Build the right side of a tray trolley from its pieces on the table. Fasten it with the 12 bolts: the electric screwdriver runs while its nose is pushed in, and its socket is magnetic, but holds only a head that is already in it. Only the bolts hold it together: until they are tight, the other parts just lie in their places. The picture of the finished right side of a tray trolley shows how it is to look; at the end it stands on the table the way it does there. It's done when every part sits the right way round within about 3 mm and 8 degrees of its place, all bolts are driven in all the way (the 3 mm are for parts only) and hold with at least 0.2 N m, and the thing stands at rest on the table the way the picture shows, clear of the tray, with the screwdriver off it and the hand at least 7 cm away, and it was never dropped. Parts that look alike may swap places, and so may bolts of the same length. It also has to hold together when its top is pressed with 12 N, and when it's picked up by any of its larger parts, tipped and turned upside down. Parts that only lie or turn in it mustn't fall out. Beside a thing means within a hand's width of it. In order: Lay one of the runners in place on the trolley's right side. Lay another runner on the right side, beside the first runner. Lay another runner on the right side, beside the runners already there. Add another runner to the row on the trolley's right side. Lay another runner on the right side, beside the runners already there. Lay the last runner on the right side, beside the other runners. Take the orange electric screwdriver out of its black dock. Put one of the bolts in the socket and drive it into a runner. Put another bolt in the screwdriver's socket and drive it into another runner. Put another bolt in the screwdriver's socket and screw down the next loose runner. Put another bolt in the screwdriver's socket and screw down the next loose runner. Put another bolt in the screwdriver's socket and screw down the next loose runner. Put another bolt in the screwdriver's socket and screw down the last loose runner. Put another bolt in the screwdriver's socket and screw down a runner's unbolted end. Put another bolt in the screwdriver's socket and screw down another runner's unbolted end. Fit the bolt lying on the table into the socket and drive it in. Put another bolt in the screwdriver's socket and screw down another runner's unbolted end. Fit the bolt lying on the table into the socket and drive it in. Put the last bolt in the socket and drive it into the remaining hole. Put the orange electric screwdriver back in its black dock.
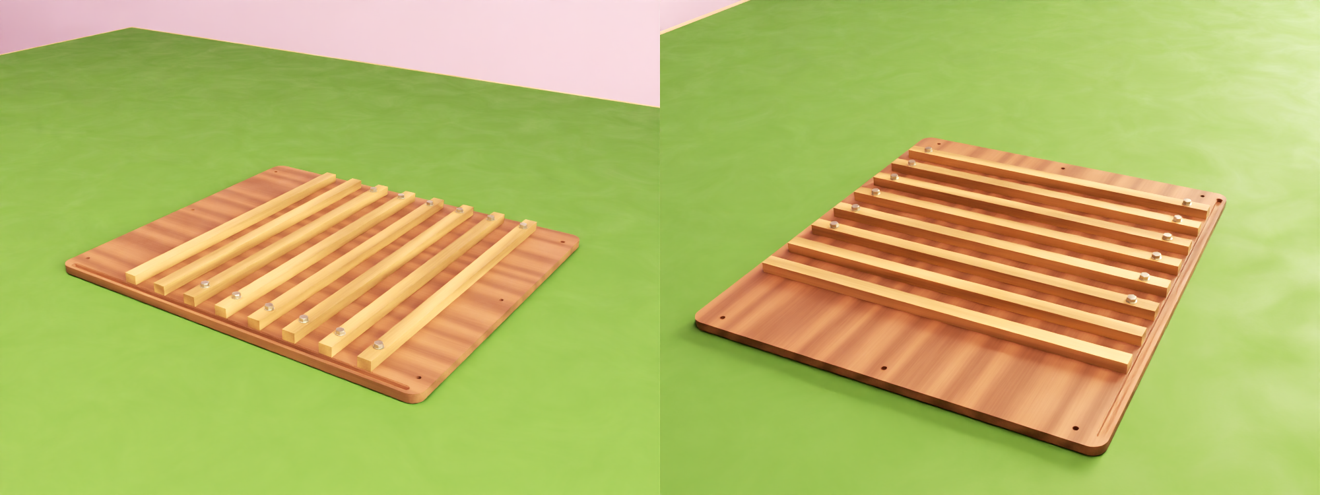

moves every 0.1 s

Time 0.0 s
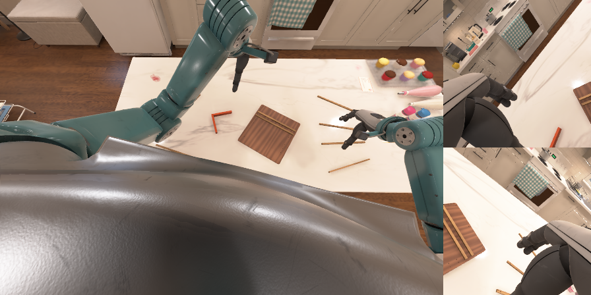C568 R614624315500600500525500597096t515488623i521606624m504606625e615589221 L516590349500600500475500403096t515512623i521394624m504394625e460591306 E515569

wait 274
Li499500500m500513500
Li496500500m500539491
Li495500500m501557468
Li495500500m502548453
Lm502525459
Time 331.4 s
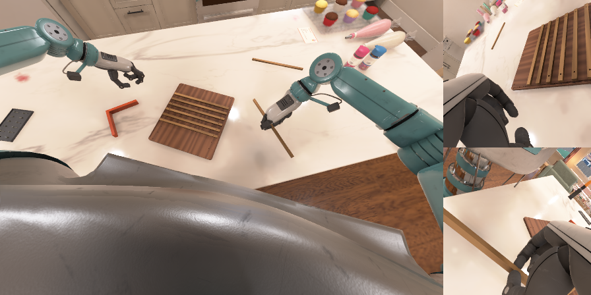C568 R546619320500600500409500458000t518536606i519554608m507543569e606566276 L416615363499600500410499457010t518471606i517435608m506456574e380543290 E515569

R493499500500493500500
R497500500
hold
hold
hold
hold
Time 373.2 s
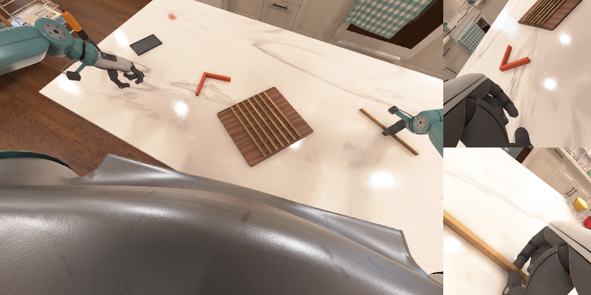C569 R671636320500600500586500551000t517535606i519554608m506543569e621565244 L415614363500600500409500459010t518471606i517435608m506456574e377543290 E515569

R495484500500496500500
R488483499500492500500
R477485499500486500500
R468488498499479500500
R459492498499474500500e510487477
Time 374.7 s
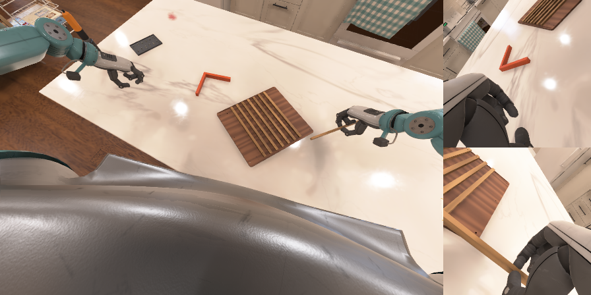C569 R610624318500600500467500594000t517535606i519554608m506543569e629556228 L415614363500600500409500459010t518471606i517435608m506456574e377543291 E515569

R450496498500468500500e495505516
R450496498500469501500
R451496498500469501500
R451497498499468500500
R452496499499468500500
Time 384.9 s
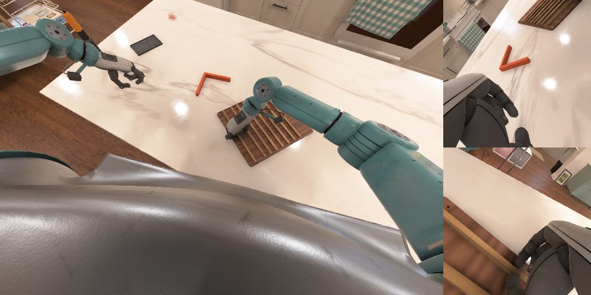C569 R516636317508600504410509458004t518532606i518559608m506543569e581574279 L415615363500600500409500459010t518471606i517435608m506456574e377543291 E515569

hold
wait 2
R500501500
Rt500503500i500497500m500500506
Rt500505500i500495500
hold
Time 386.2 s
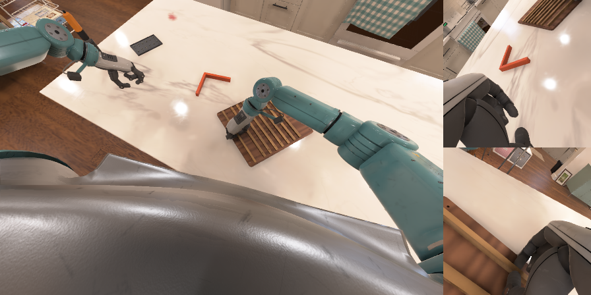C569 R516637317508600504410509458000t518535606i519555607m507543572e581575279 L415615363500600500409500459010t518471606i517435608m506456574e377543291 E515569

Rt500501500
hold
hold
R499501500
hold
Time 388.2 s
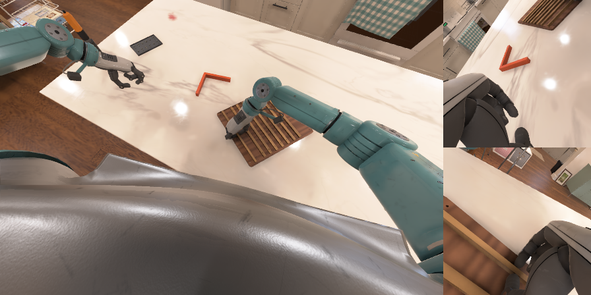C569 R516637317508600504410509458005t518532606i518559607m507543570e581574279 L415615363500600500409500459010t518471606i517435608m506456574e377543291 E515569

hold
Rt500501500
hold
hold
Ri499500501
Ri499499501
hold
hold
hold
Ri500499500
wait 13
R501500500i500500499
R503499501502500497500
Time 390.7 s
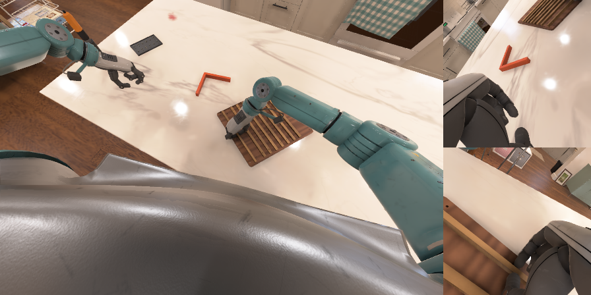C569 R516637317508600504410509458004t518532607i518558607m507543570e581574279 L415615363500600500409500459010t518471606i517435608m506456574e377543291 E515569

R505498502504500494500
R505498503504500493500i499502501m500500502
R505499503503500494500
R505499502502500496500i499502501m500500502
R504499502i500501500m500500502
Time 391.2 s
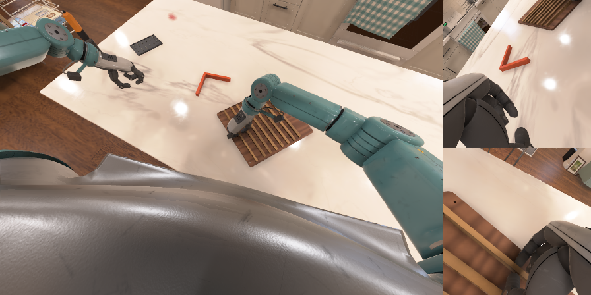C569 R519636319517598510411520459004t518532607i518560608m507543572e582572280 L415615363500600500409500459010t518471606i517435608m506456574e377543291 E515569

R503499502i500501500
R503498502
R503498502
R504498502
hold
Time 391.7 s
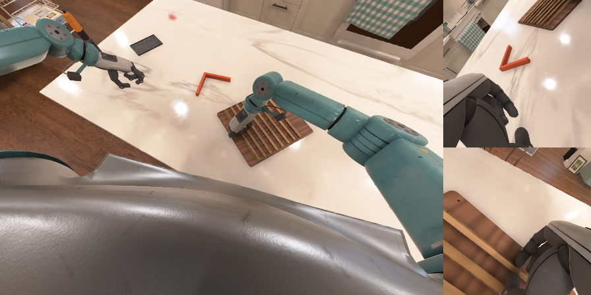C569 R521635320518598510411521459005t518532607i518561608m507543574e583572280 L415615363500600500409500459010t518471606i517435608m506456574e377543291 E515569

R503500501
R502499500499500502500
R500498500497500505500t500498500i499503501
R496500499496500508500t500497500i499504500
R494502499495500509500
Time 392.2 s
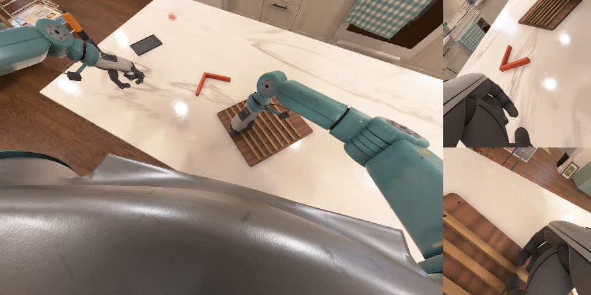C569 R521634320511599506410513459008t517531606i518563608m507543574e583572279 L415615363500600500409500459010t518471606i517435608m506456574e377543291 E515569

R495503499497500506500i500501500
R496504499
R497503499
R498502499
R498501499
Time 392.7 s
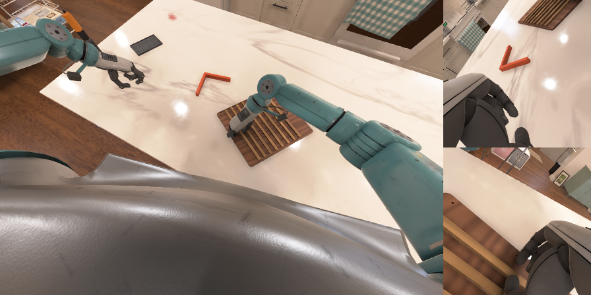C569 R519636319506600504409507458010t518529607i518565608m507543574e582574279 L415615363500600500409500459010t518471606i517435608m506456574e377543291 E515569

R498500499
R499497499499500502500
R501493499498500503500
R509492496498500503500
R516492493498500503500e519496494
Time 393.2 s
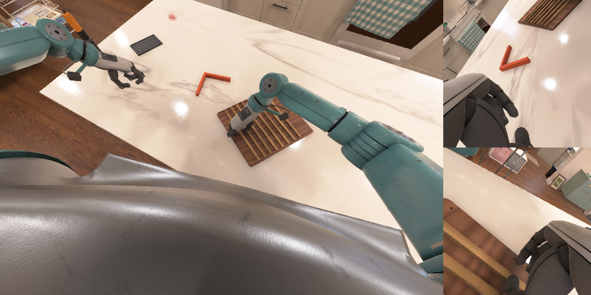C569 R518634318503600502409504458010t518529607i518564608m507543574e584574278 L415615363500600500409500459010t518471606i517435608m506456574e377543291 E515569

R521493490
R521493490499500502500
R513496493
hold
hold
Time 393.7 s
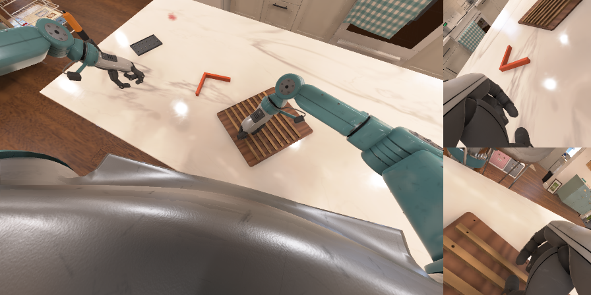C569 R527631314500600500409500458010t518529607i518564608m507543574e592573274 L415615363500600500409500459010t518471606i517435608m506456574e377543291 E515569

hold
hold
hold
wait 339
L499500498
R501498500 L498500494
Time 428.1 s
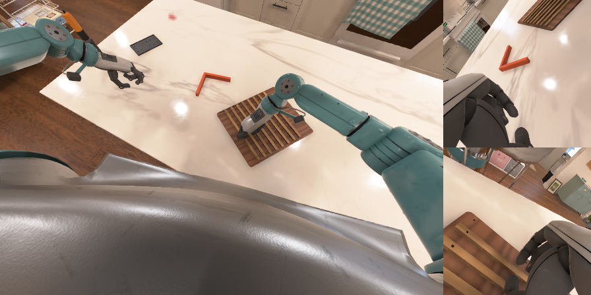C569 R527631314500600500409500458010t518529607i518564608m507543574e592573274 L414615362500600500409500459010t518471606i517435608m506456574e377543290 E515569

R500496501498502499500 L497500487
R499493504495505498500 L494499478
R497490507492509498500 L492499472
R496487510488513497500 L491500471
R496485513484516496500 L492500474
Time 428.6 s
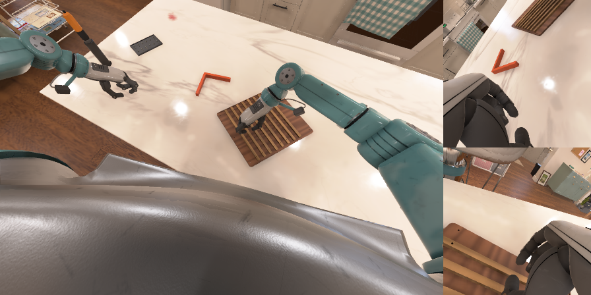C569 R526625317503599485404499473010t518529607i518564608m507543574e589571277 L411614350499600500409499459010t518471606i517435608m506456574e371538281 E515569

R495484516482519496500 L494500481
R495485517480521497500 L497500490
R495485517480521498500 L499500496
R496485516480521500500
R497485516480521501500
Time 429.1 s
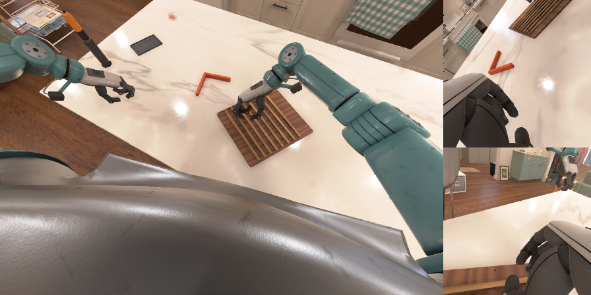C569 R523617325493586450401499512010t518529607i518564608m507543574e580567284 L409614346500600500409500459010t518471606i517435608m506456574e370535277 E515569

R497486516479521503500
R497486516480521505500
R498486516481521507500
R498486515481521508500
R498487514482521509500
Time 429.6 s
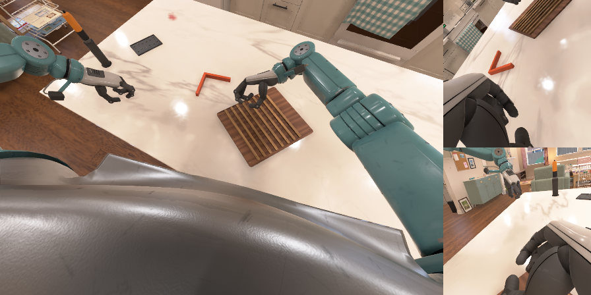C569 R521608332459560431413499550010t518529607i518564608m507543574e572565287 L409614346500600500409500459010t518471606i517435608m506456574e370535277 E515569

R498488513483521511500
R498487513484521513500
R498487513485521514500e519517486
R498487512486521515500
R498487511487521516500
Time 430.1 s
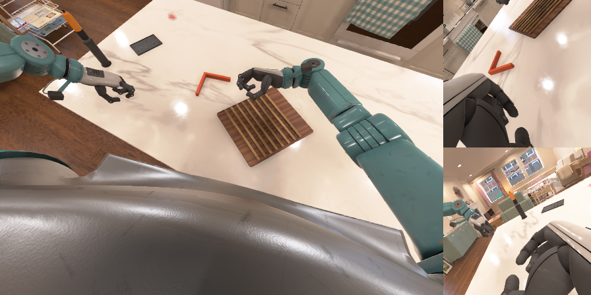C569 R518599340423526442439499580010t518529607i518564608m507543574e579572281 L409614346500600500409500459010t518471606i517435608m506456574e370535277 E515569

R497487510488520516500
R497490508490518514500
R498492506493514511500
R499495504496509508500
R499497503498505505500
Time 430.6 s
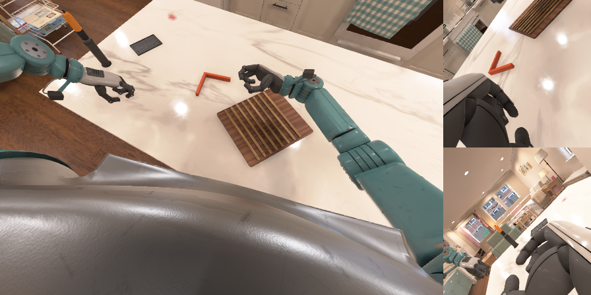C569 R517593344408501462462500592010t518529607i518564608m507543574e584582271 L409614346500600500409500459010t518471606i517435608m506456574e370535277 E515569

hold
R500500500500501501500
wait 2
R500500500
B500501500
B501505500
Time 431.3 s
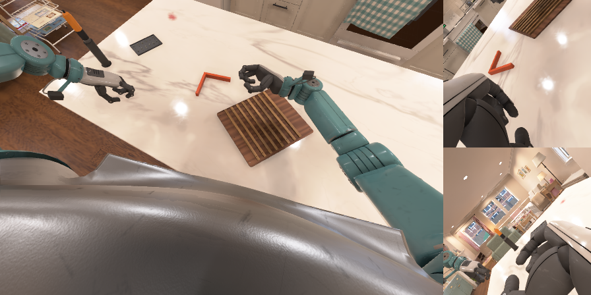C569 R516593344407500463463500593010t518529607i518564608m507543574e583583270 L409614346500600500409500459010t518471606i517435608m506456574e369535277 E515569

B503512500
B505519500
B507525500
B508531500
B509537500
